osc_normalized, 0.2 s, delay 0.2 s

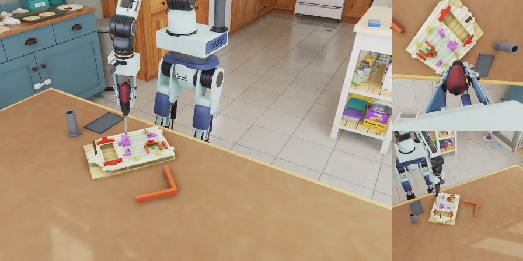R 545 103 189, -3 -14 -99, 43 -89 11, 34. Base. Camera 1338 923 773, -71 -46 -54, -54 84 0

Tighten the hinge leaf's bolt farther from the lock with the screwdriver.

[-0.004, 0.003, -0.024, 0.000, 0.000, 0.000, 1.00, 0.000, 0.000, 0.000]
